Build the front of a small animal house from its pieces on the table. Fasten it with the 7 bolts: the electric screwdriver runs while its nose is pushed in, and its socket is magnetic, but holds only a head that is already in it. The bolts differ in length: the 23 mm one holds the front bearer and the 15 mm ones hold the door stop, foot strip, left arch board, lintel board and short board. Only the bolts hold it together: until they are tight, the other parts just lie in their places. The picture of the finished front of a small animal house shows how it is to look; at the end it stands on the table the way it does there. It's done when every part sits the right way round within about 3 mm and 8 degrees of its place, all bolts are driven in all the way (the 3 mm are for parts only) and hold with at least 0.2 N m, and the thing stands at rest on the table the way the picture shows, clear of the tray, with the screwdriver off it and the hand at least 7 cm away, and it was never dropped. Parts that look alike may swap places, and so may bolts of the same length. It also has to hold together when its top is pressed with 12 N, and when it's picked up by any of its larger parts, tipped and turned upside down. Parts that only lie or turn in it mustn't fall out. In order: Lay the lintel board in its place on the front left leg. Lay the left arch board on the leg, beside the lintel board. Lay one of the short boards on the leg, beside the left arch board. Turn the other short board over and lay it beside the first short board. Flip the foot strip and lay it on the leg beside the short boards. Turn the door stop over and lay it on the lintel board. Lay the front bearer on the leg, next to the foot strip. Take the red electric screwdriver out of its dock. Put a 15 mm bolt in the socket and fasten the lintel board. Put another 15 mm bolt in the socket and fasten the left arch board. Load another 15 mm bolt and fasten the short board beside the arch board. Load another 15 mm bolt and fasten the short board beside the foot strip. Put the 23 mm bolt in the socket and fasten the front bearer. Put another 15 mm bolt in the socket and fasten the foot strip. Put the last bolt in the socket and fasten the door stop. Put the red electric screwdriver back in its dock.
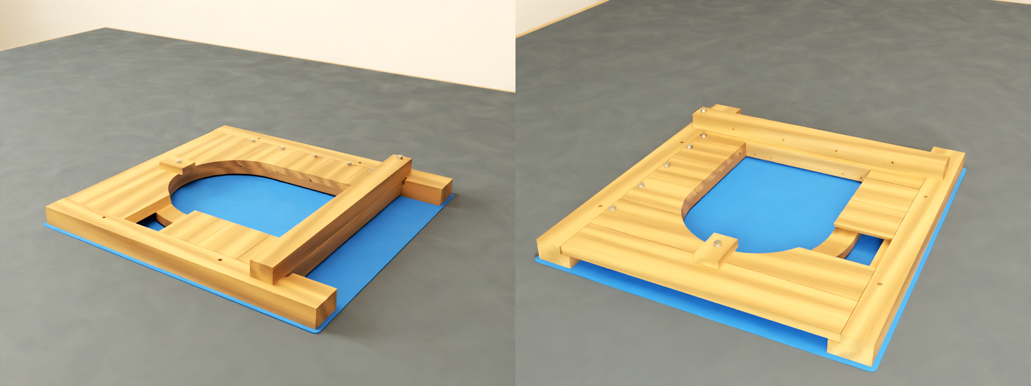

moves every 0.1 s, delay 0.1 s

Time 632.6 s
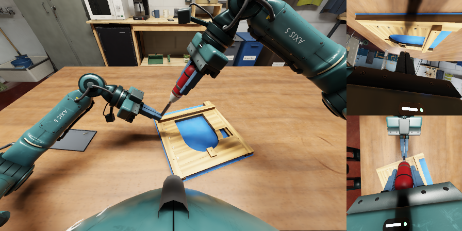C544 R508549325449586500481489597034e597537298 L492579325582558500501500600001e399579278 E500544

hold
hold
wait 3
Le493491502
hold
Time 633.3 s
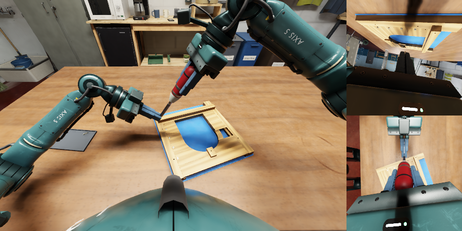C544 R508550325449586500481489597034e597537298 L492579325582558500501500600001e399580277 E500544

hold
hold
hold
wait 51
L501500500500500500515
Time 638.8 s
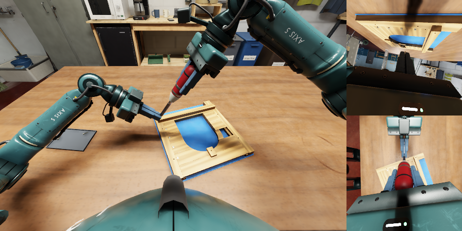C544 R508549325449586500481489597034e596537298 L492579325582558500501500600001e397577278 E500544

L501500500500500500505
L500500500500500500504
hold
hold
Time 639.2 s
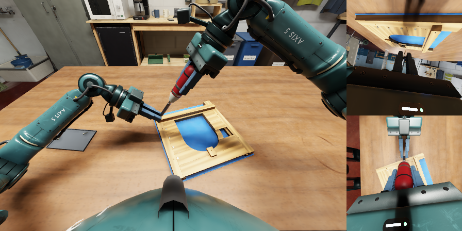C544 R508549325449586500481489597034e596537298 L492579325582558500501500600008e397577278 E500544

R501497500 L498498500
R501496501500500499500 L493497500501500501500
R500494503500500497500 L484495499502501502500
R496495506501499495500 L475496499505504504500
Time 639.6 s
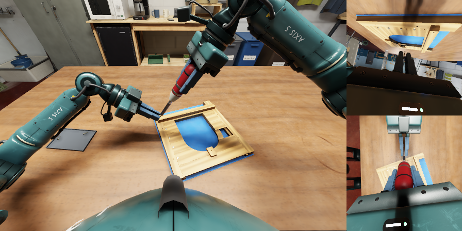C544 R508548326450587499480489597034e596537299 L490578325581559500501499600008e396576278 E500544

R491497509501498492500 L466499501508507507500
R487500512501498489500 L459502502511510510500
R483502514501497488500 L454506502513512512500
R481503515502497488500 L453509501514514513500
